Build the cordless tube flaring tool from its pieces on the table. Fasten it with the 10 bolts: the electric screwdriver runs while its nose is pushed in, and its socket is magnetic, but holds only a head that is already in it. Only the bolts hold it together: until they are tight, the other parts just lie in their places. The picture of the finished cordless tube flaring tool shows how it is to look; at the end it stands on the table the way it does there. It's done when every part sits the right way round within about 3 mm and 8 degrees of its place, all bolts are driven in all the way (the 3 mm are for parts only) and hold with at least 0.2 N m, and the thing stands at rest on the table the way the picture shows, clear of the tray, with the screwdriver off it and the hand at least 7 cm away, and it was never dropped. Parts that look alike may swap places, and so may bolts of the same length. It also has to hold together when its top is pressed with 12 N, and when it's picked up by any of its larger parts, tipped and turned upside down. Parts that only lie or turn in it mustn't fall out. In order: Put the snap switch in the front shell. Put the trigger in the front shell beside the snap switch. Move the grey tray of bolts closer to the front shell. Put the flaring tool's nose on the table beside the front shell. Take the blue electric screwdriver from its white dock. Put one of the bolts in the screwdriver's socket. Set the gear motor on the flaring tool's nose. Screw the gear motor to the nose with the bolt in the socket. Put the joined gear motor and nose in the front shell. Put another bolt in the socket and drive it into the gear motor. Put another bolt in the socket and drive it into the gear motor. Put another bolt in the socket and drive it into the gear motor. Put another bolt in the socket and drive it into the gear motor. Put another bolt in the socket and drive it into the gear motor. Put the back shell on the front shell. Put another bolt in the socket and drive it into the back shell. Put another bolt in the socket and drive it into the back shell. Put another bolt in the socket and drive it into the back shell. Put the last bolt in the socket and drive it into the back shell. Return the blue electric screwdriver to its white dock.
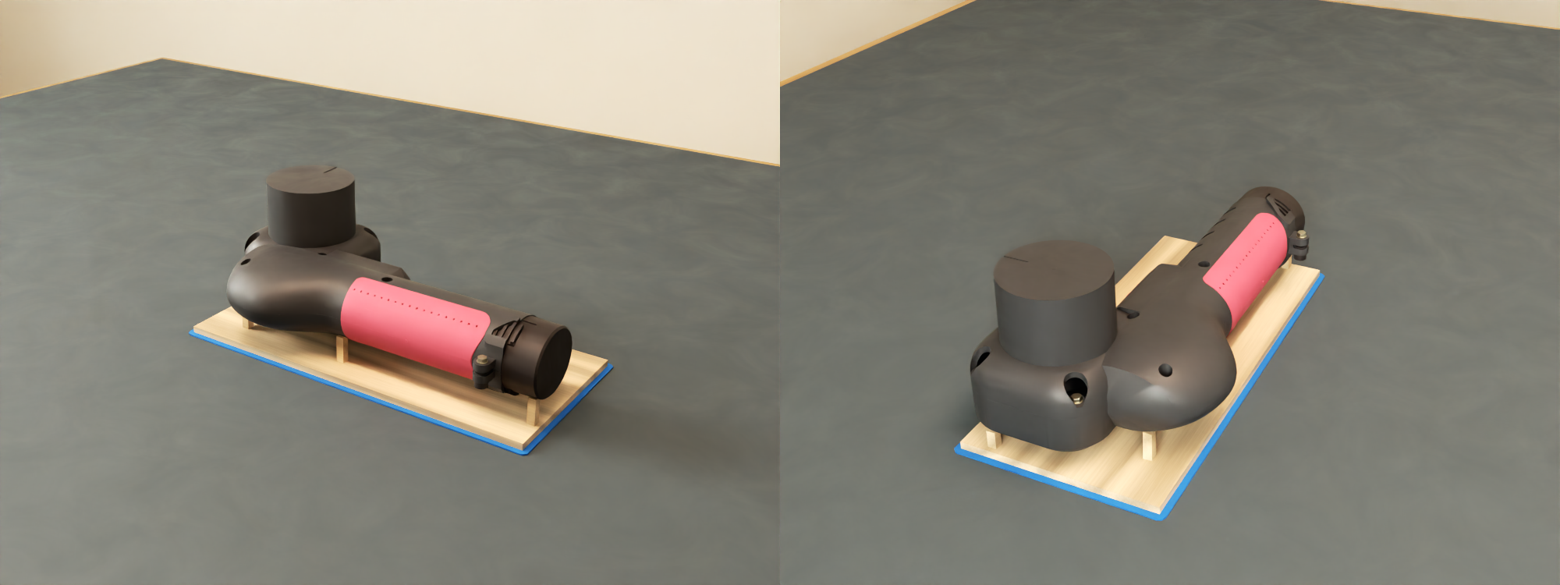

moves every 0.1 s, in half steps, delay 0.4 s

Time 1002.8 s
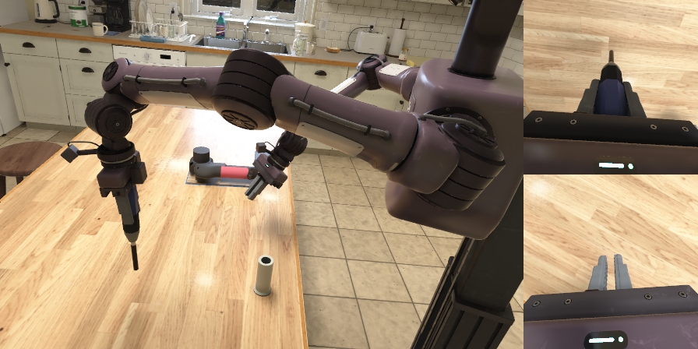C529 R503653486446582482450486585010e597561538 L442620407512599500502500600032e501537373

L600482517e516470463
L600482517500500500500
L600482517
L600480517e509484484
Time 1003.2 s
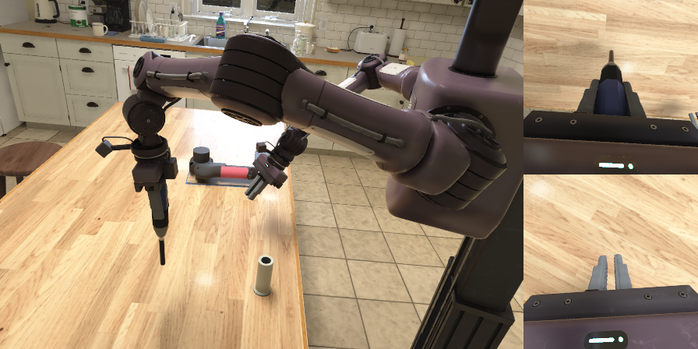C529 R504653486446582482450486585010e597560538 L459617410511599500502500600032e502529359

L600480517e513470494
L599482519
L601484519
L600484517e505490505
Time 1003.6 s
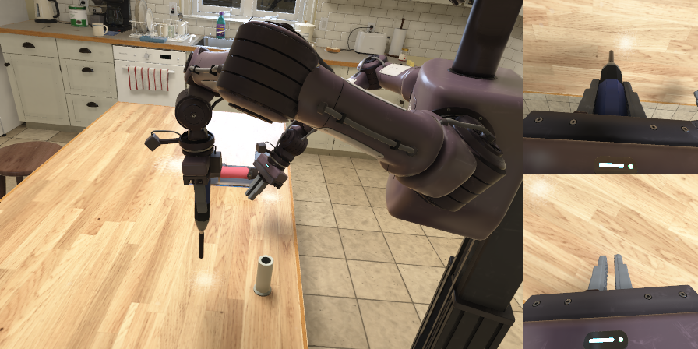C529 R504653486446582482450486585010e597561538 L481614414511599500502499600032e504525349

L592488514
L582496514
L556510508
L523522502
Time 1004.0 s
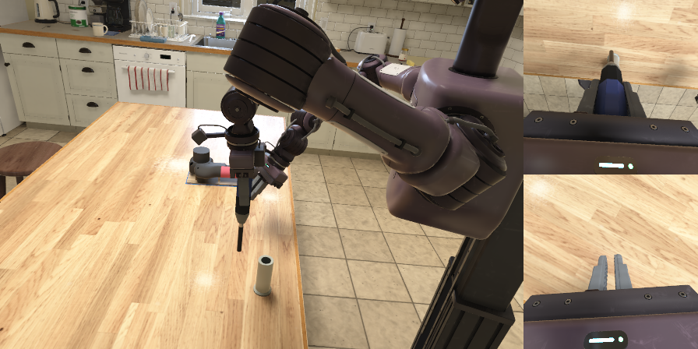C529 R504653486446582482450486585010e597560538 L503611418511599500501500600032e507521347

L504520499
hold
hold
hold
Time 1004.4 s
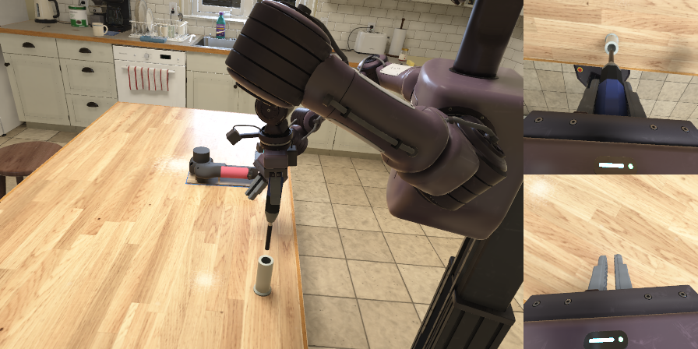C529 R504653486446582482450486585010e597561538 L518612421511599500502500600032e507520350

hold
hold
hold
hold
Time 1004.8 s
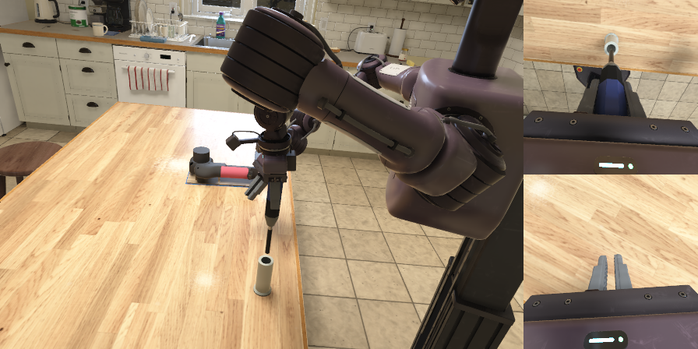C529 R503653486446582482450486585010e597561538 L518614421511599500502499600032e506521350

hold
hold
hold
hold
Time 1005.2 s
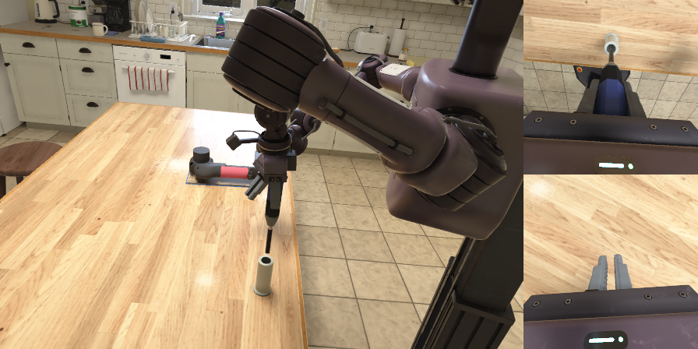C529 R503653486446582482450486585010e597561538 L518614421511599500502500600032e506521350

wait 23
L502502498
L502514498
L502526498
L501538496
L501548496e490520512
L504552497
L504552499
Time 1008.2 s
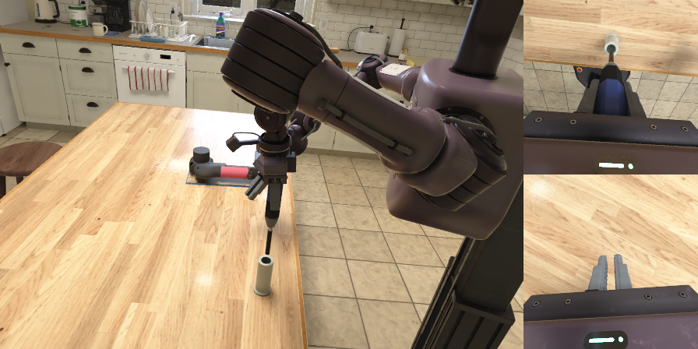C529 R504653486446582482450486585010e597561538 L518615421511599500502500600032e505522351

L504556497
L502552498
L502540498
L502526498
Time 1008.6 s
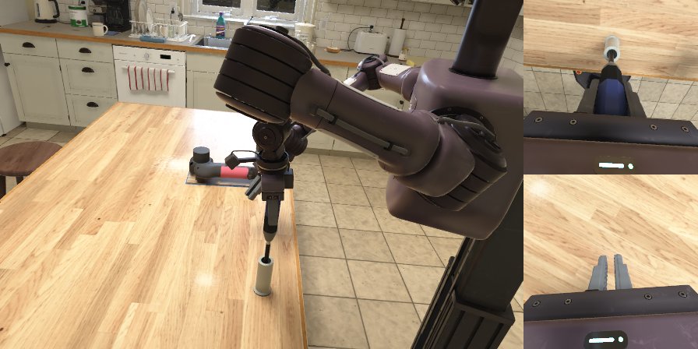C529 R503653486446582482450486585010e597561538 L518626421511599500502500600032e503527353

hold
hold
hold
hold
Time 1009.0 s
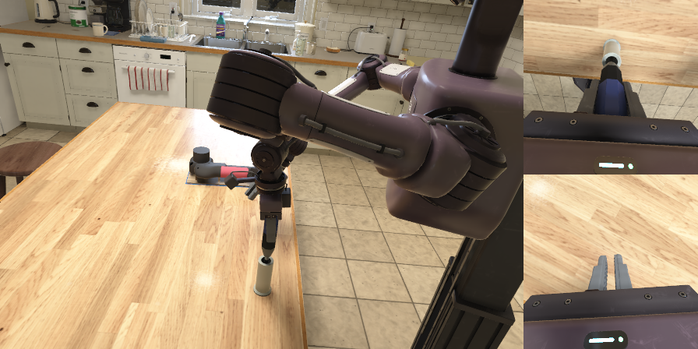C529 R503653486446582482450486585010e597561538 L518638421512599500502500600032e500534356

L502498498
hold
hold
L502498498
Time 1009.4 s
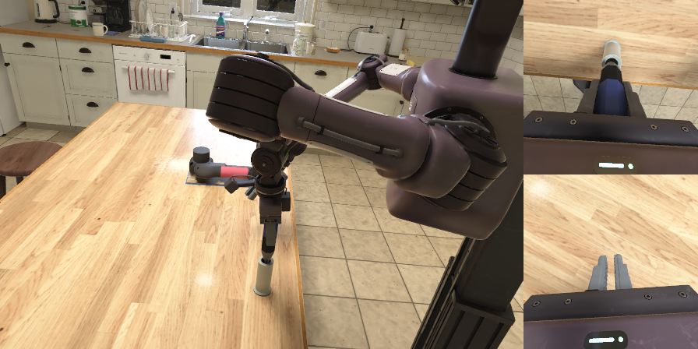C529 R504653486446582482450486585010e597561538 L518640421511599500502500600032e500535356

L502504498
L500508498
L500508500
L502504500
L502500498
